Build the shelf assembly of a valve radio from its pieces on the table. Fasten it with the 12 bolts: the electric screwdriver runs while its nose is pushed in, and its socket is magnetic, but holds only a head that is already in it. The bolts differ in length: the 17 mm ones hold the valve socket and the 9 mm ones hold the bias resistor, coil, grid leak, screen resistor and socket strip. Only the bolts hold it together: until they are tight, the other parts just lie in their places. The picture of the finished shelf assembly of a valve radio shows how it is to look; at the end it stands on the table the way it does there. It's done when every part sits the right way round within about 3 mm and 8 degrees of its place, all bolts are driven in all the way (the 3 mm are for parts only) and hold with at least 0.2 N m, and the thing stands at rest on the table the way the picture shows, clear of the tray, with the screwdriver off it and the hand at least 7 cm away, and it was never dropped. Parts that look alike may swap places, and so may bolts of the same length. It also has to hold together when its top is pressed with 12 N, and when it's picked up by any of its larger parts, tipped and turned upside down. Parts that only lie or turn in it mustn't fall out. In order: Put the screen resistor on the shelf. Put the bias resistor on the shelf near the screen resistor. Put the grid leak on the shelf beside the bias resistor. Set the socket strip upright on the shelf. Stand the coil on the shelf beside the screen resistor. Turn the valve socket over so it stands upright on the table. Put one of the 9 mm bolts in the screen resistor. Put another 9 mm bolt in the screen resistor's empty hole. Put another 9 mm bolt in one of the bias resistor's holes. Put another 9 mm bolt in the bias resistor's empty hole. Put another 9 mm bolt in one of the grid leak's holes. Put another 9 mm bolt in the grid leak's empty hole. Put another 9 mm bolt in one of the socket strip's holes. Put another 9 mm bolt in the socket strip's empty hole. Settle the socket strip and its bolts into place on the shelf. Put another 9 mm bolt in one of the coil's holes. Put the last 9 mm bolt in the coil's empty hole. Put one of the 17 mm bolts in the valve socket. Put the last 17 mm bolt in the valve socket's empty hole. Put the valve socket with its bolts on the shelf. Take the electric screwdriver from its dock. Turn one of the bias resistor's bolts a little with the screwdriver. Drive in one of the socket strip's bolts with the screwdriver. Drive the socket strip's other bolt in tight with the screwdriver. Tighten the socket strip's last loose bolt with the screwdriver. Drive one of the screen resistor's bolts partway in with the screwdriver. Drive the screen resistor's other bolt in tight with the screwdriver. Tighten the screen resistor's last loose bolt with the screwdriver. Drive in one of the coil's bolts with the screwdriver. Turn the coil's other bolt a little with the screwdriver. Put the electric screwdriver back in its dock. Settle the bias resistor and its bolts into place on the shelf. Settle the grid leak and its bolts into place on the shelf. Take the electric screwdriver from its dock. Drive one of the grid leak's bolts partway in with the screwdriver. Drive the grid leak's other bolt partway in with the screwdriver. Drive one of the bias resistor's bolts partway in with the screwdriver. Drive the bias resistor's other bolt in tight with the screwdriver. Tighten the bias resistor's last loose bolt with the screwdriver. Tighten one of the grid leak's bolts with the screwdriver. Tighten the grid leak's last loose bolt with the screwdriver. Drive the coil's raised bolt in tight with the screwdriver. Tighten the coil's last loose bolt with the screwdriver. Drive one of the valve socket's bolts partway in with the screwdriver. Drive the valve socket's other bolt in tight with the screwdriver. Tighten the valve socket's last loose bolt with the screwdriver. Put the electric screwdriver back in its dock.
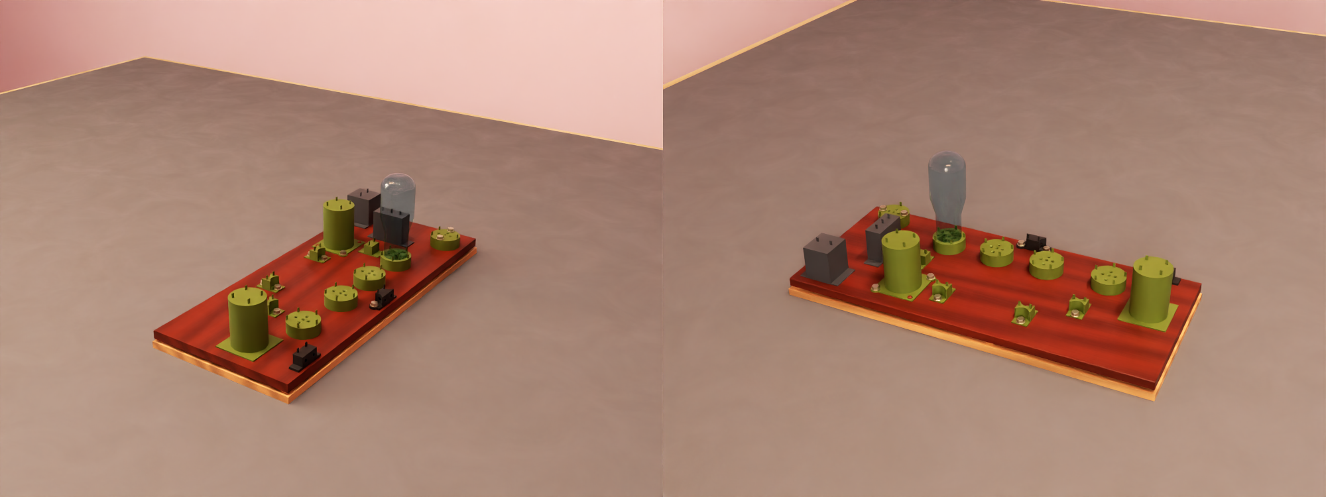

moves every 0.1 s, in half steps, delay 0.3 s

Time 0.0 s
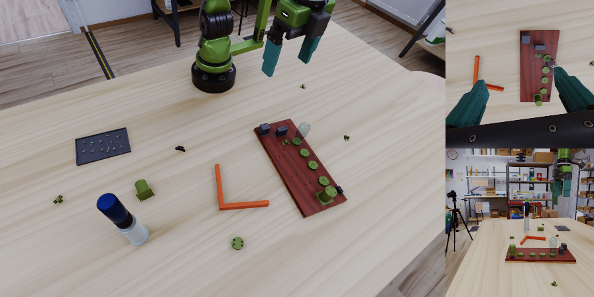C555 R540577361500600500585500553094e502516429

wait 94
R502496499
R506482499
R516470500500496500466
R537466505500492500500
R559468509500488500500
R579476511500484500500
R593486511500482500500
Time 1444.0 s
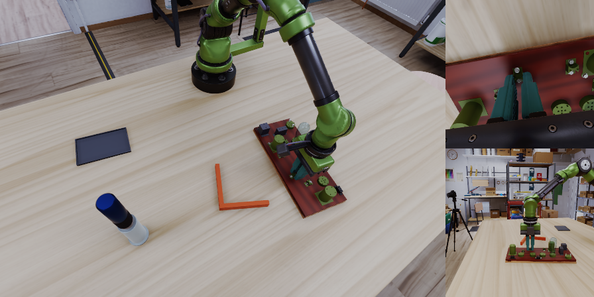C555 R563642330499600500462499593012e522542380

hold
hold
hold
hold
hold
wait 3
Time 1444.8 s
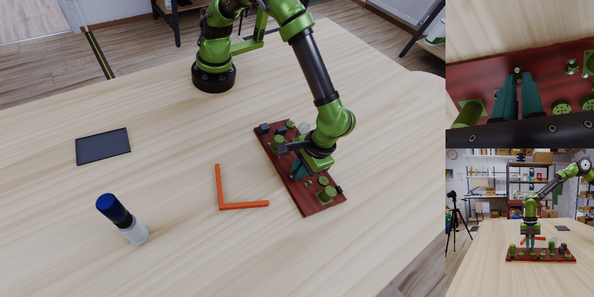C555 R563642330499600500462499593012e522542380

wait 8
R503500501
hold
hold
hold
hold
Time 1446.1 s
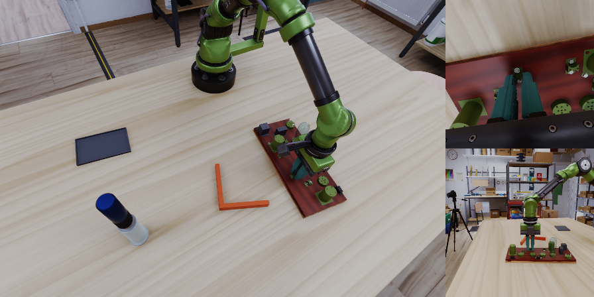C555 R563642330499600501462499593012e522542380

hold
hold
hold
hold
hold
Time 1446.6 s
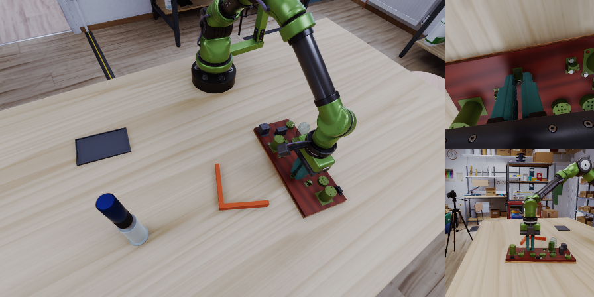C555 R563642330499600501462499593012e522542380

hold
hold
hold
hold
hold
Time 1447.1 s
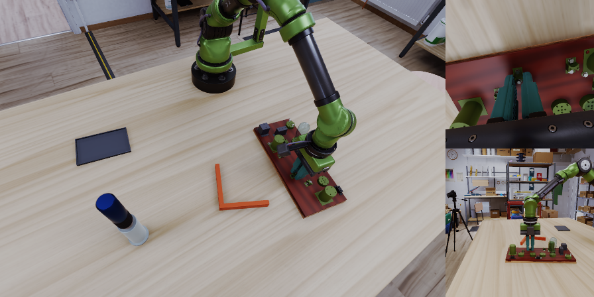C555 R563642330499600501462499593012e522542380

hold
hold
hold
hold
hold
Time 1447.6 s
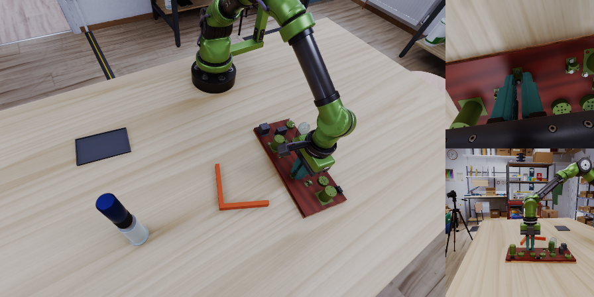C555 R563642330499600501462499593012e522542380

hold
hold
hold
hold
hold
